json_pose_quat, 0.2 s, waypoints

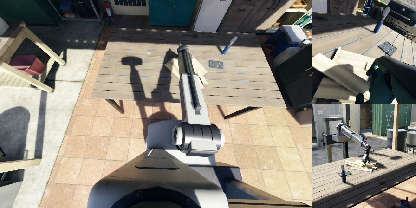R 834 -105 40, 22 12 -97, 22 -97 -7, 25, tips 16 17 107, 16 79 106, 6 36 86, -8 31 78, -18 32 71. Base. Camera 10 173 884, 36 1 -93, 3 -100 0
{"arm": {"position": [0.834, -0.105, 0.040], "rotation": [0.049, -0.986, -0.105, -0.118], "gripper": 0.025, "thumb": [0.016, 0.017, 0.107], "index": [0.016, 0.079, 0.106], "middle": [0.006, 0.036, 0.086], "ring": [-0.008, 0.031, 0.078], "little": [-0.018, 0.032, 0.071]}, "base": [0.000, 0.000, 0.000]}

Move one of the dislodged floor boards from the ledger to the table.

{"arm": {"position": [0.835, -0.106, 0.035], "rotation": [0.047, -0.986, -0.101, -0.127], "thumb": [0.016, 0.018, 0.106]}}
